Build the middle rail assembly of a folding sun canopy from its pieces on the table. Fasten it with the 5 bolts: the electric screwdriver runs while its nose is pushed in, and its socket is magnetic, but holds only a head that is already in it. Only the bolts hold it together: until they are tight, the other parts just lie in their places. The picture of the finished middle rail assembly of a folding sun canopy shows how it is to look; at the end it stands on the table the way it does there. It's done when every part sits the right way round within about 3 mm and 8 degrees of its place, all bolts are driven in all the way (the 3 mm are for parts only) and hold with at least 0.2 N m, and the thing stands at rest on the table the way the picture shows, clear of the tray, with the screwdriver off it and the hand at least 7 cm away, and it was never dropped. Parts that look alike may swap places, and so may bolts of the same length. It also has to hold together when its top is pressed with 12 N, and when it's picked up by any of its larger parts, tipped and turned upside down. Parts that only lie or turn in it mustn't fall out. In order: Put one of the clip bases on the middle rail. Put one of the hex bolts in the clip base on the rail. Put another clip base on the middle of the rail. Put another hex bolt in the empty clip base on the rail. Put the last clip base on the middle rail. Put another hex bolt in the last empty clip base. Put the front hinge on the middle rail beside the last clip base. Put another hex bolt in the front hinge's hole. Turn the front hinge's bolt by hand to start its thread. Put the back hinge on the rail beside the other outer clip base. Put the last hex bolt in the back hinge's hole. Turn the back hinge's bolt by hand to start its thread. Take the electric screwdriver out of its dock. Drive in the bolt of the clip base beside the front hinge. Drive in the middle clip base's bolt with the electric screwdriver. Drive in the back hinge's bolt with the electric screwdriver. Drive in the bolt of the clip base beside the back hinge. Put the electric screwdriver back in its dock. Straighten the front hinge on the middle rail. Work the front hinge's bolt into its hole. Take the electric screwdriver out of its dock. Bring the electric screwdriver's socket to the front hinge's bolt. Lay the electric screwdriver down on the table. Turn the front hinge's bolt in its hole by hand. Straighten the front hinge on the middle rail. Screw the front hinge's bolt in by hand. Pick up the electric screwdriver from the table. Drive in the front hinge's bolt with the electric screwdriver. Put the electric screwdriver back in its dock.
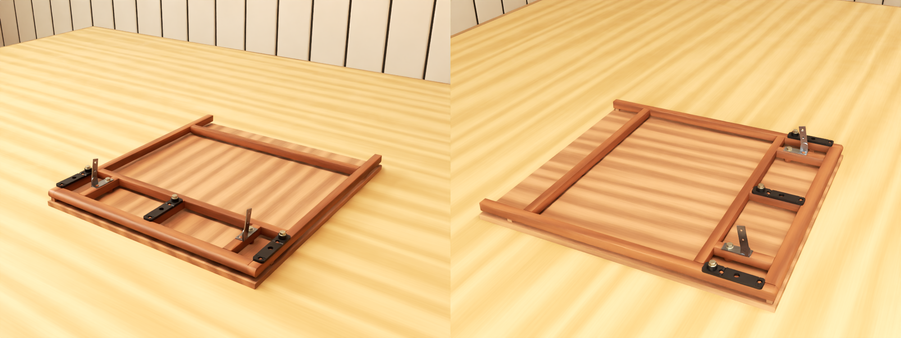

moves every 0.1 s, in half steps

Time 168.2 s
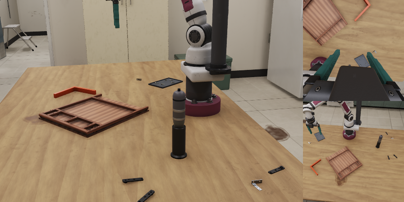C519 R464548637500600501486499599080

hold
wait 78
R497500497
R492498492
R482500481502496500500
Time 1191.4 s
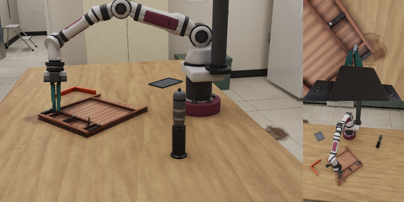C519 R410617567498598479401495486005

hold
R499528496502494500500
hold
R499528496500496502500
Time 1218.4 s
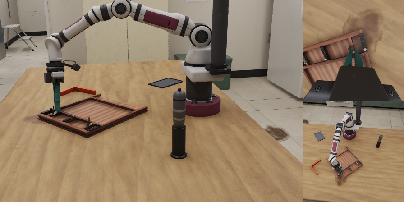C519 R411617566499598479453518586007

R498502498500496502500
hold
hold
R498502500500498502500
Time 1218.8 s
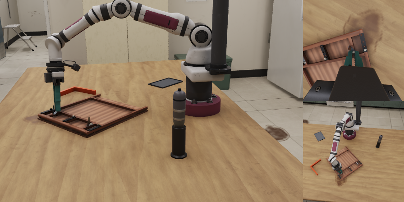C519 R411617566499598479452518586007

R498502500500496502500
hold
R498502500500496500500
hold
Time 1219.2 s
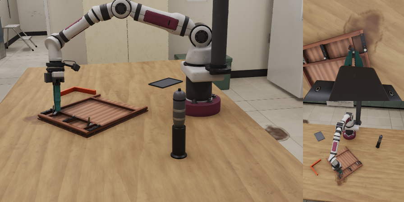C519 R411617566499598479450518585007

R498502498500498502500
R498502498500498502500
hold
hold
R498502498500498502500
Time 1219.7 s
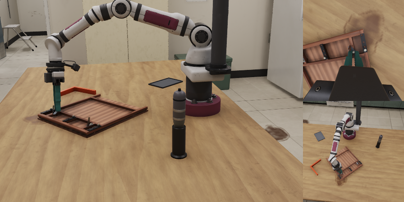C519 R411617566499598479449517584007

hold
hold
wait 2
R498502498500498500500
R498502498500496502500
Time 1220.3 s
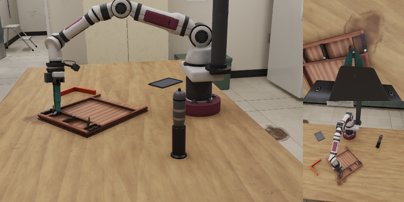C519 R411617566499598480448517584007

R498502498500494502500
R498502498500494502500
R498502498500494502500
R498502498500494502500
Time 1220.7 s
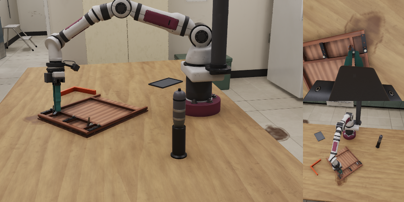C519 R411617566498598480444516582007

R498502498498494502500
hold
R498502498500496502500
R498502498500494502500
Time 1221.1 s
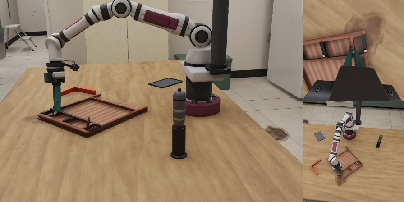C519 R411617566498598480442516580007

R498500498500494502500
R498500498500494502500
R498502498500494502500
R498502498500494502500
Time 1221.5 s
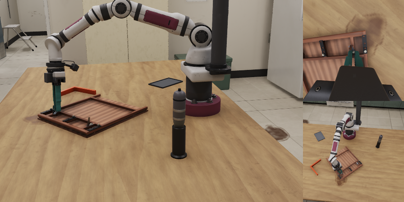C519 R411617566499598480439515578007

hold
R500502498498494502500
R500502498498494502500
R500502498500494502500
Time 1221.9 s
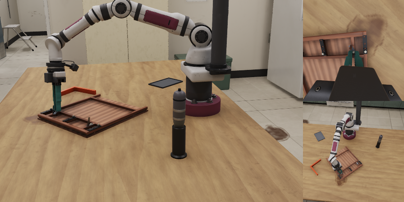C519 R411617566498598479436515575007

hold
R498502498500496500500
hold
hold
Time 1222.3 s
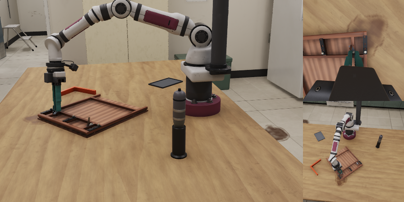C519 R411617567499598480434514574007

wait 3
R498502498498498502500
R500500498500494502500
R500500500500492502500
R498500500500490502500
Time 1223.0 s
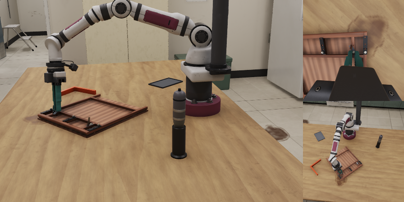C519 R411617567498598480432514572007

R498500500500490502500
R498500500500490502500
R498500500500490502500
R500500500499490504500
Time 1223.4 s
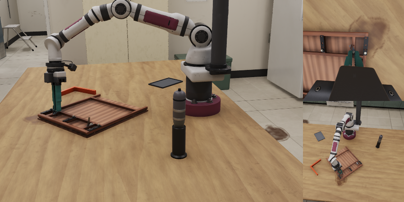C519 R411617567499598479427514567007

R500500498499490504500
R500500498500490502500
R500500498500492502500
R500500500502492502500
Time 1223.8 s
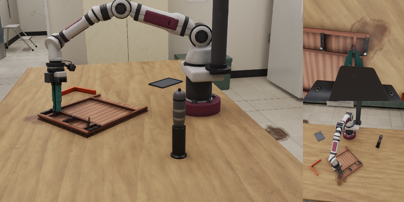C519 R411617567498598479422512562007

R500500500502490502500
R500500500500490502500
R500500500500490502500
R500500500500490502500
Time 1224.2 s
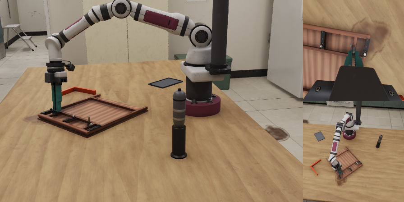C519 R411617567498598479418510556007

R500500500500490502500
R500500498500492502500
R500500498500492502500
R500502498500490502500
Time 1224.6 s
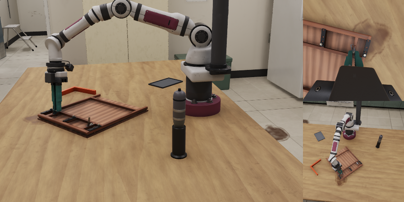C519 R411617567498598479414509551007

R502502500500492500500
R502502500500496500500
hold
hold
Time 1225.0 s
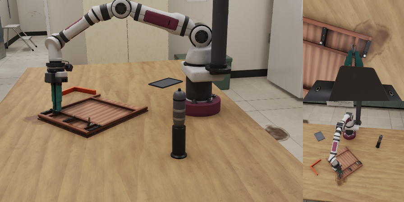C519 R411617567498598479412509548007

hold
hold
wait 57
R500500500500500500506
hold
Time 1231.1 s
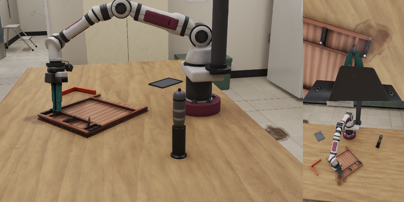C519 R411617567498598479413509548007

hold
hold
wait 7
R500498498
R498494498500504500500
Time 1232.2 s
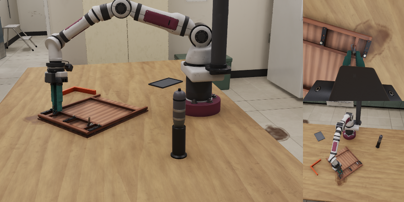C519 R411617566498598479413509548013

R500494498499526494500
R500498498499552487500
R500500500499564485500
R500500500499564485500
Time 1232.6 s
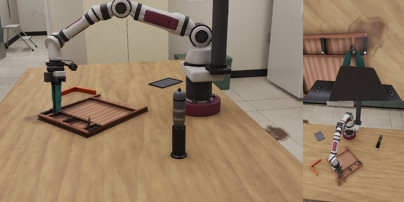C519 R411617566498598479436515575013

R500500498499560485500
R500500498499554487500
R500502500499534494500
R500502500
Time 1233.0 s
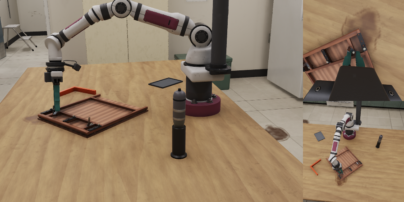C519 R411617566498598479464519591013

hold
hold
R500502500
hold
R500500500
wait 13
R500500500500500500487
hold
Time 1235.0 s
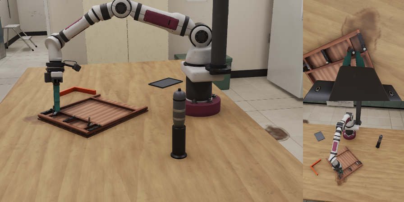C519 R411617566498598479463519591008

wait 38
R500500500500498500500
hold
R500500500500498500500
R500500500500496500500
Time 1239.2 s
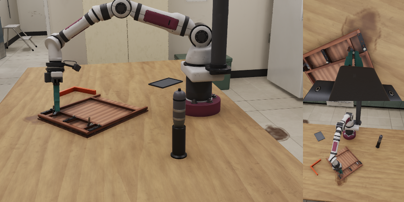C519 R411617566498598479462519591006

hold
hold
R500500500500498500500
R500500500500496500500
hold
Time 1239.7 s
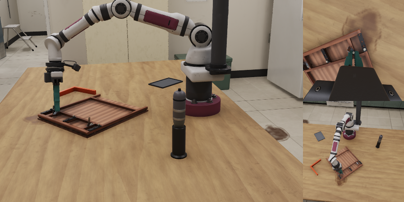C519 R411617566499598479460519590006

hold
R502502500502498500500
R502502500502496502500
hold
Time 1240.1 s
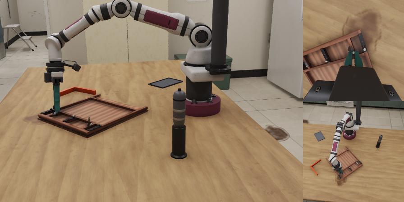C519 R411617566498598479458518589006

R500500498500496500500
hold
hold
R500500500500498500500
R500500500500496500500
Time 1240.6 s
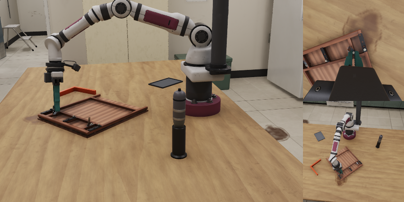C519 R411617566498598479457518588006

hold
R500500500500498500500
R500500500500498500500
R500500500500496500500
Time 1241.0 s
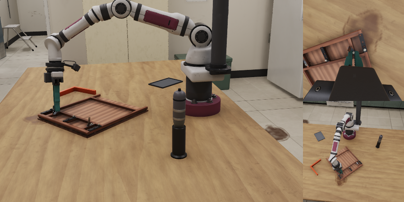C519 R411617566499598479455518588006

hold
R500502500500498502500
R502502500500498502500
R502502500500496500500
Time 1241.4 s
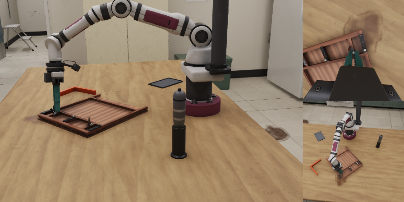C519 R411617566498598479453518587006

hold
R502502500500498500500
R502502500500498500500
R502502500500496500500
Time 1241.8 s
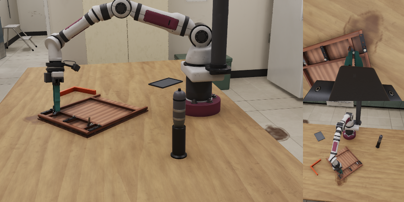C519 R411617566498598479452518586006

hold
R502502500500498500500
R502500500500498500500
hold
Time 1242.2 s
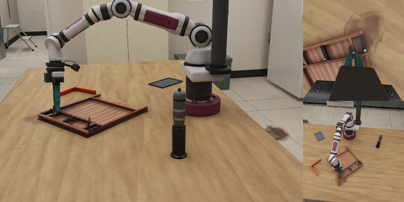C519 R411617566498598479450518585006

R500500500500498500500
R500500500500496500500
R500502500
hold
R500500500500498500500
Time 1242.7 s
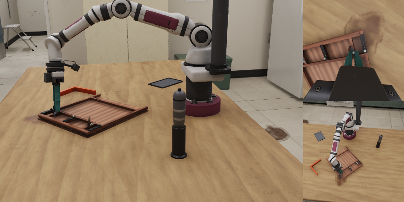C519 R411617566499598479449518584006

hold
hold
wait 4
R500500500502498500500
R500500500502496502500
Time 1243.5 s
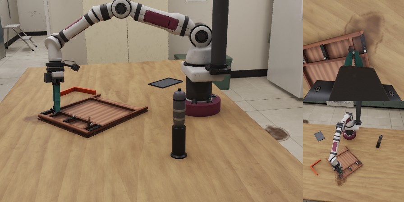C519 R411617566499598479448517584006

R500500500500496502500
R500500500500496500500
R500500500500496500500
R500500500500494500500
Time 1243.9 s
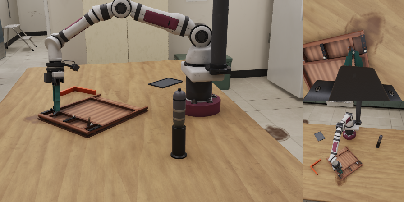C519 R411617566498598479445517582006

R500500500500494502500
R500500500500494502500
hold
R498500500500496500500
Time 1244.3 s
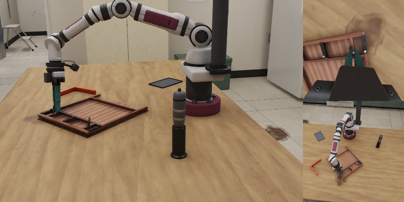C519 R411617566498598479442516580006

R498500500500494502500
hold
R500500498502496502500
R500500498502494502500
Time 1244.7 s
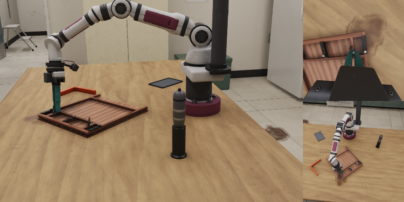C519 R411617566498598479440516578006

R500500498500494500500
R500500500500496500500
R500500500500496500500
R500500500500494502500
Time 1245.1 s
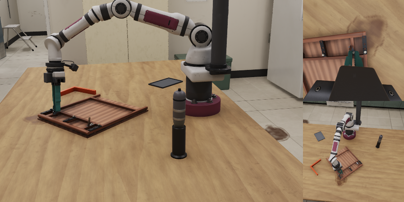C519 R411617566498598479437515576006

R500502500500494502500
R500500500500494502500
R500500502
R500500502500498500500
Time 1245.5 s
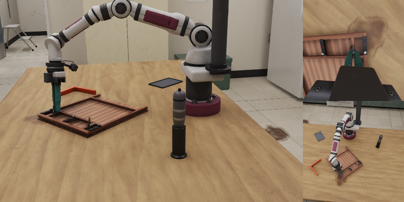C519 R411617566498598479434515574006

hold
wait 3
R500500502500498500500
R500500502500494502500
R500502502502492502500
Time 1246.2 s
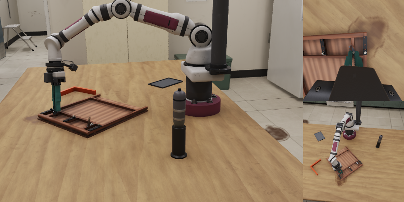C519 R411617566499598478433515572006

R500500502502490502500
R500500502502490502500
R500500502502490502500
R500500502502490502500
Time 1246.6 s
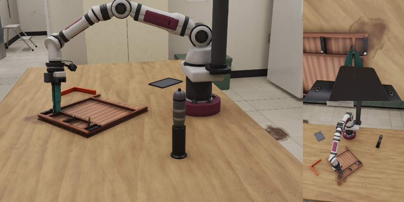C519 R411617566498598479428513568006

R500500502500490502500
R500500502500490502500
R500500502502490502500
R500500500502490502500
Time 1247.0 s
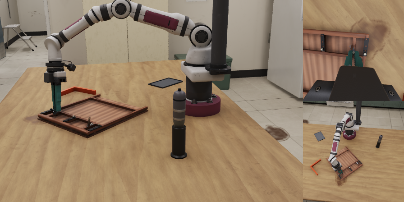C519 R411617566499598479423513563006

R500500500502490502500
R500500500502490502500
R500500500500490502500
R500500502500490502500
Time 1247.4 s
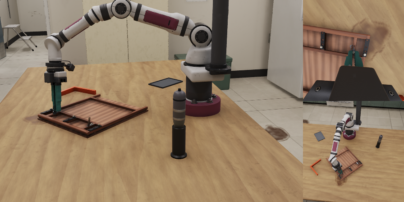C519 R411617566499598479419511557006

R500500502500490502500
R500500502502492502500
R500500502502492502500
R500500500502490502500
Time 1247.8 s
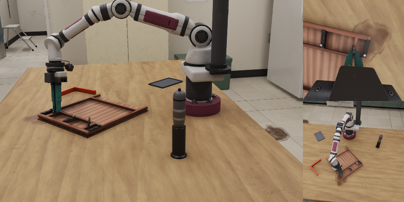C519 R411617566498598479415510552006

R500500500500490502500
R500500500500492502500
hold
hold
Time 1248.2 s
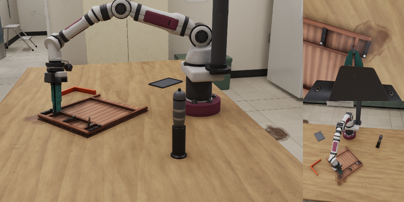C519 R411617566498598479412509547006

hold
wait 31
R500500500500496502500
R500500500501486504500
R500500500501478504500
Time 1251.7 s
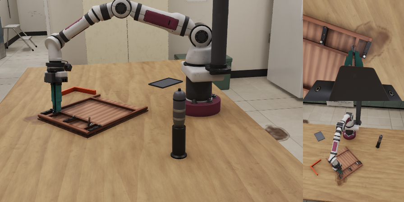C519 R411617566498598479409507542006

R500500500501476504500
R500500500501476504500
R500500500501476506500
R500500500499476506500
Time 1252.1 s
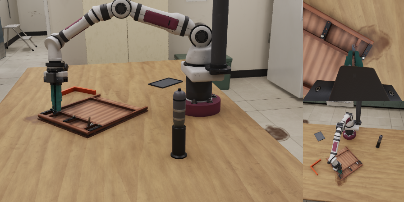C519 R410617566498598479403503526006

R500500500499476504500
R500500500501476504500
R498500500501476506500
R498500500501476506500
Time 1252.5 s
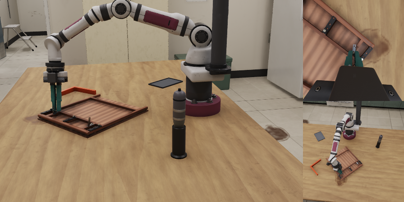C519 R410617566498598479400500509006

R498500500501476504500
R498500500501478506500
R500500500501478506500
R500500500501476506500
